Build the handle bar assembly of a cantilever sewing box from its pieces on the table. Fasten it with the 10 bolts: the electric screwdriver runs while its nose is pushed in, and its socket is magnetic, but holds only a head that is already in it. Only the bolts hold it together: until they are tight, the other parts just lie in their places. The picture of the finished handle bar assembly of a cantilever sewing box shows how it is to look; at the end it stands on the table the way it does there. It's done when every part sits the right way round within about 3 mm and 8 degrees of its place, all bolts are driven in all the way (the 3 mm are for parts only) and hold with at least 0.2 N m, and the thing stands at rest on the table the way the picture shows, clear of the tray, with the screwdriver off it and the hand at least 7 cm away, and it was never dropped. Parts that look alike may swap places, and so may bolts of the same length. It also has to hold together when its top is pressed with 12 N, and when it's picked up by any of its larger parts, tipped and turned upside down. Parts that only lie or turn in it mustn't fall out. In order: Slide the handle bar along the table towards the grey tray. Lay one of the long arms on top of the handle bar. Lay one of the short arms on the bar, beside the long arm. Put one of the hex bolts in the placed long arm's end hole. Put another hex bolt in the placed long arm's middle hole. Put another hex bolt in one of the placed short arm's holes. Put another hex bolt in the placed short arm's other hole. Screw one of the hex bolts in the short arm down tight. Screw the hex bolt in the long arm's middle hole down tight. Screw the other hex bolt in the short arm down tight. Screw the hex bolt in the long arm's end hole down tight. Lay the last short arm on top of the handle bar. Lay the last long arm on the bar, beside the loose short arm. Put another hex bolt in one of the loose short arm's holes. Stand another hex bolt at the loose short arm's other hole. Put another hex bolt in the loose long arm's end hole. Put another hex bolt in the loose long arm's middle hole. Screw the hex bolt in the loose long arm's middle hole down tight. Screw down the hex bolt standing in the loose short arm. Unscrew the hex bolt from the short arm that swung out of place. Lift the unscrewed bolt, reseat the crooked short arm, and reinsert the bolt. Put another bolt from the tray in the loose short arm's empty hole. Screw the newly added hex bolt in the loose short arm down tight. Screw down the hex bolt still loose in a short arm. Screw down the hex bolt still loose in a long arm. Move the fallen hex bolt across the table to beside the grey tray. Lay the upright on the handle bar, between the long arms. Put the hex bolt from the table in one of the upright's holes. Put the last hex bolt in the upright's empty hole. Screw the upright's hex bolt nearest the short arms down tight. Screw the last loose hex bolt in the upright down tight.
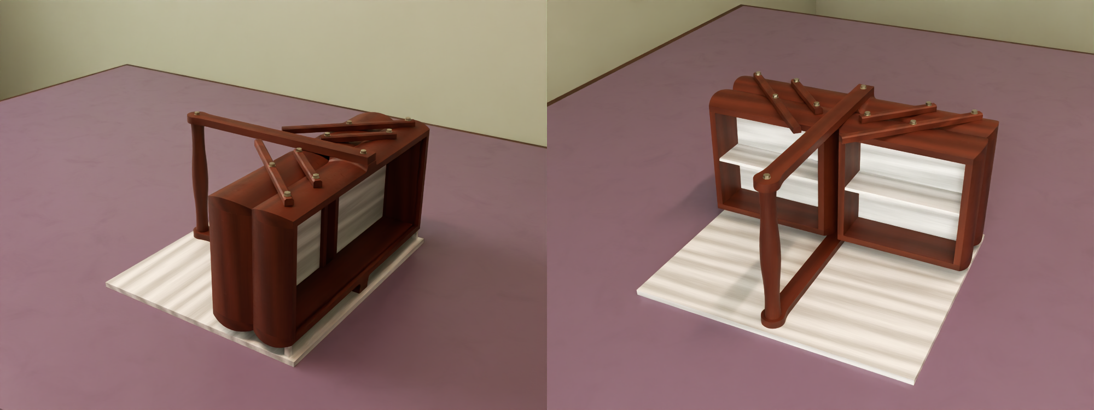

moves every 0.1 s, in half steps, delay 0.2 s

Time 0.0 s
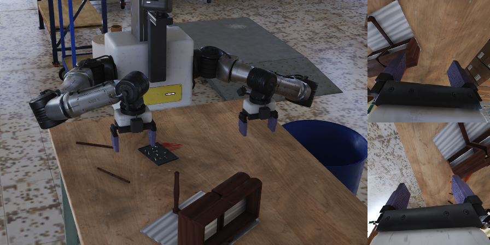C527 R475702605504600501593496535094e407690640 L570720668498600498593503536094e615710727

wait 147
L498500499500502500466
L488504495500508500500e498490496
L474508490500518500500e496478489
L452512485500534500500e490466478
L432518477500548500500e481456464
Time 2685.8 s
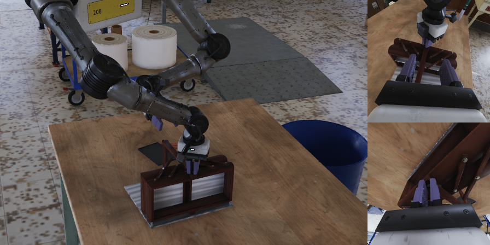C527 R515748646496600500401496485010e449656628 L495722678551537423417500444054e536684763

R500500500500380500500e510486501
R500502500500380500500
R502502501500380500490
R500502500500380500500e507492501
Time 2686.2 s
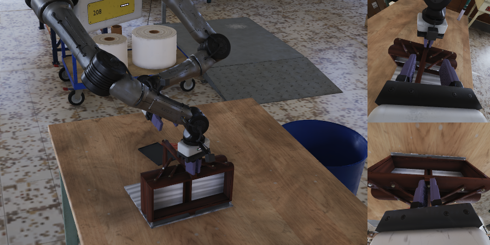C527 R515748644498600497450496414010e451654629 L496722678552537423417500444054e536684763

R501500498500404500500
R500500500501450498500
R502500501
hold
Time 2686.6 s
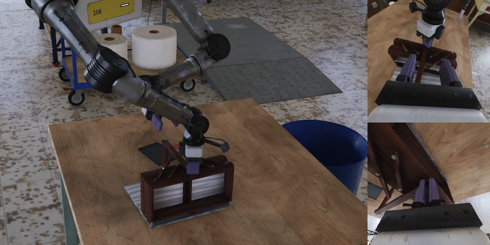C527 R516748643500600496514496401005e452653629 L495722678551537423417500444054e536684763

hold
hold
hold
hold
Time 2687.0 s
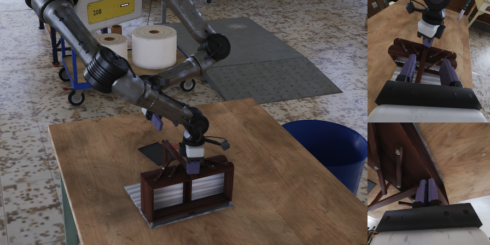C527 R516748643500600496515496401005e452653629 L495722678551537423417500444054e536684763

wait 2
R502500501500500500500
R502500501500502500500
R502500501500536500500
R502502501500584500500e497504500
R502502501500612500500
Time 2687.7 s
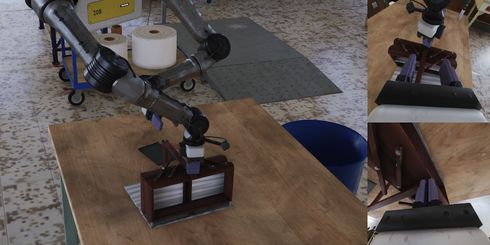C527 R516748643500600496511496401005e452653629 L495722678551537423417500444054e536684763

R500502500500618500500
R500502500501620498500e493508499
R500502500498620499500
R502502501500620500500
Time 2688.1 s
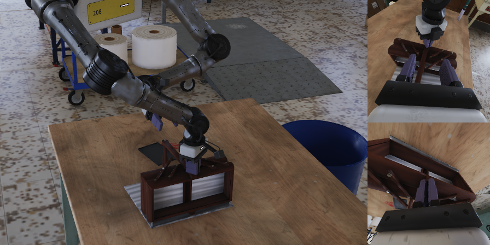C527 R515748644497600498427497432005e451655628 L495722678552537423417500444054e536684763

R502502501500620500500
R502502501500620500500e494510500
R502502501500620500500
R502502501500618500500
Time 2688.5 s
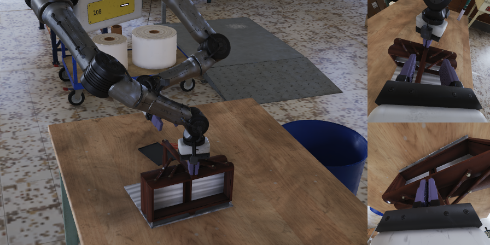C527 R515748646496600501400496504004e449657629 L495722678551538423417500444054e536684763

R502500501500618500500e492512503
R500502500501620498500
R500502500501620498500
R500502500500618500500e490514505
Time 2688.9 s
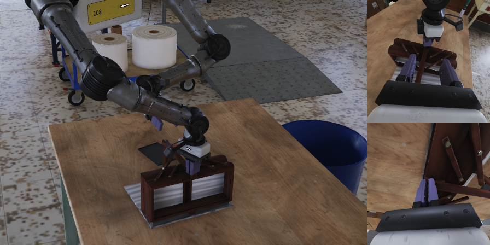C527 R516748647498600503440496580004e447660629 L495722678552537423417500444054e536684763

R500502500500620500500
R499502502500620500500
R499502502500620500500e490516505
R499502502500618500500
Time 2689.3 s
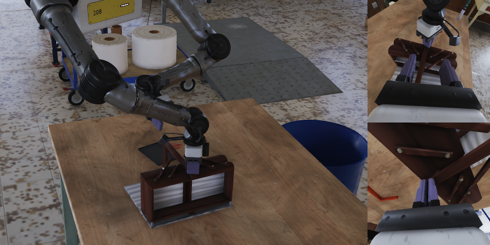C527 R518748646502600504526496596004e445664630 L495722678552537423417500444054e536684763

R499502502500618500500
R499502502500620500500e491518508
R500500503500620500500
R500500503500618500500
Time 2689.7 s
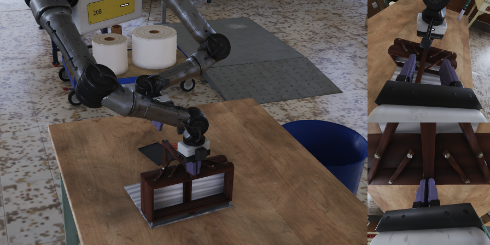C527 R518748644504600501595496530004e443667632 L495722678551538423417500444054e536684763

R500500503500618500500e489520509
R499500502501620498500
R499500502501616498514
R499500502500548500505e496504505
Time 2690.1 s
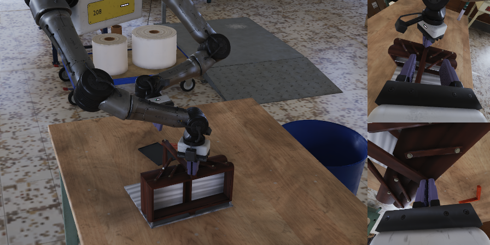C527 R517748643503600497583496444004e441672634 L495722678551537423417500444054e536685763

R500498500500452500500
R500498500500396500500
R500498500502382501500e512476486
R501496498500380500500
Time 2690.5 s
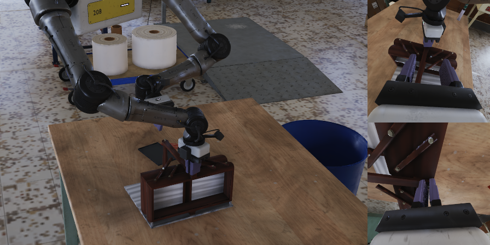C527 R517748643504600497584496446014e441671634 L496722678552537423417500444054e536684763

R501496498500380500500
R500500500500382500500e512480492
R502500501500382500500
R501498498500380500500
